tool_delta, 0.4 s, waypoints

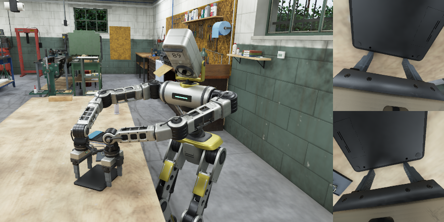R -380 616 1076, -1 100 5, -35 4 -94, 80. L -221 617 1017, 4 100 3, 35 -4 94, 80. Base. Camera 1395, 1 28 96, 100 -2 0

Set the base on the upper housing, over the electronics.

R512499485496503499501 L509503485505504499499 B500500500
